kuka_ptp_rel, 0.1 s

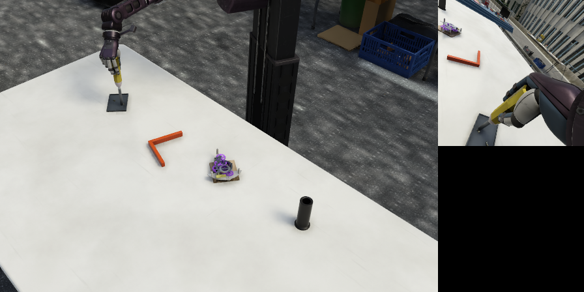R joints 48 27 -57 80 75 -55 -25, 534 -14 169, -4 14 -99, 48 87 11, 21, tips 12 13 104, 20 44 105, 5 47 105, -8 36 47, -18 35 42. Torso joints 769. Base. Camera 694 1565 1164, -25 -70 -66, -94 34 1

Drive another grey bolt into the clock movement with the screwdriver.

PTP_REL {A1 -0.40, A2 0.74, A3 0.11, A4 0.93, A5 0.03, A6 0.03, A7 0.16}
GRIP(5.8)
